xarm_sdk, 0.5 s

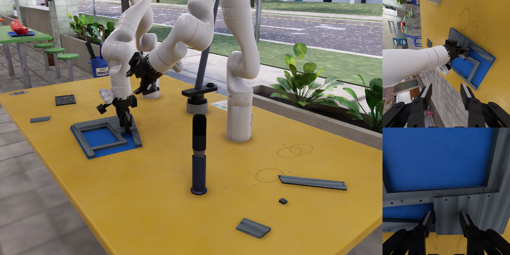R 392 28 35, -10 -19 -98, -14 -97 20, 51. L 424 206 256, 15 -81 -57, -9 56 -82, 54. Camera 914 1144 536, -56 -73 -39, -79 61 0
right.set_servo_cartesian([391.7, 28.1, 34.7, 168.5, 4.0, -8.8])
right.set_gripper_position(511)
left.set_servo_cartesian([424.5, 205.5, 256.4, -124.6, 0.5, -169.9])
left.set_gripper_position(541)

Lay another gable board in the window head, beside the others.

right.set_servo_cartesian([393.0, 27.4, 41.0, 174.3, 1.9, -8.1])
left.set_servo_cartesian([424.6, 205.6, 256.2, -124.7, 0.3, -170.0])
